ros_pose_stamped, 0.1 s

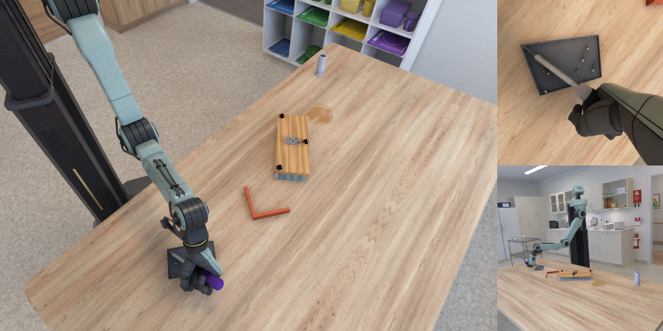R 160 -688 42, -60 -61 -52, 64 2 -77, 0, tips 44 76 123, 27 49 78, 8 48 77, -13 45 71. Base. Camera 229 -986 945, 21 59 -78, 94 -34 0
pose: {position: {x: 0.1604, y: -0.6877, z: 0.0425}, orientation: {x: -0.507, y: -0.709, z: 0.484, w: 0.079}}
gripper: {position: 0.0000}
thumb: {thumb_x: 0.0440, thumb_y: 0.0757, thumb_z: 0.1233}
index: {index_x: 0.0270, index_y: 0.0493, index_z: 0.0775}
middle: {middle_x: 0.0075, middle_y: 0.0484, middle_z: 0.0773}
ring: {ring_x: -0.0134, ring_y: 0.0451, ring_z: 0.0707}
base: {forward: 0.0000, left: 0.0000, turn_left: 0.000}

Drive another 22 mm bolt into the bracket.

pose: {position: {x: 0.1541, y: -0.6830, z: 0.0505}, orientation: {x: -0.503, y: -0.668, z: 0.537, w: 0.114}}
thumb: {thumb_x: 0.0436, thumb_y: 0.0769, thumb_z: 0.1225}
index: {index_x: 0.0275, index_y: 0.0564, index_z: 0.0701}
middle: {middle_x: 0.0065, middle_y: 0.0564, middle_z: 0.0723}
ring: {ring_x: -0.0135, ring_y: 0.0463, ring_z: 0.0686}
